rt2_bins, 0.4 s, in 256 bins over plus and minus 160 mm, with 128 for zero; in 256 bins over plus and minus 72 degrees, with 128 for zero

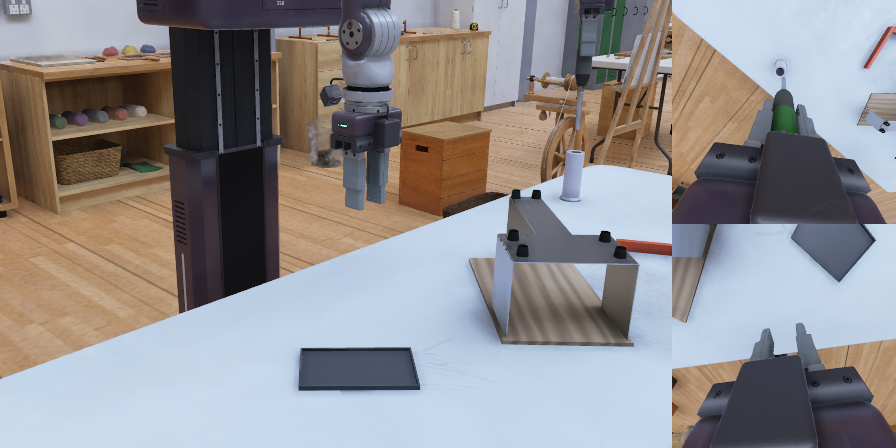R 432 -187 943, 0 -1 -100, 2 -100 1, 34. L 357 584 1096, 4 2 -100, 54 -84 1, 32. Base. Camera 1084 -903 1231, -67 67 -32, 71 71 1

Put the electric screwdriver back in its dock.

0 128 128 128 128 128 128 163 126 136 115 128 128 129 195 128 128 128
